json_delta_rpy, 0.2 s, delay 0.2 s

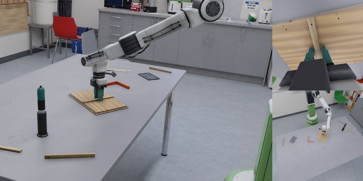R 866 -46 27, -1 0 -100, 83 -56 -1, 30. Base. Camera 159 1461 682, 29 -89 -34, -94 -33 7

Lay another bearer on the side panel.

{"arm": {"position": {"x": -0.1, "y": -0.1, "z": 9.3}}}
